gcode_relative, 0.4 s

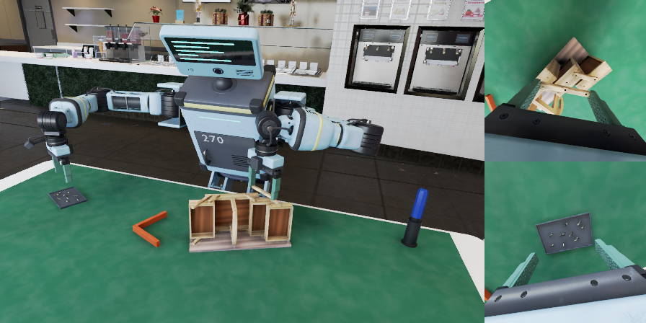R 433 -531 864, -1 0 -100, -46 -89 0, 110. L 413 242 936, 1 -1 -100, 54 84 -1, 92. Base. Camera 1278 437 1386, -89 -27 -38, -31 95 3

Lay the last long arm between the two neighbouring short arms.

T2 G91 G1 X-0.6 Y2.4 Z-12.6 A0.2 B0.1 C-0.3 S82.1
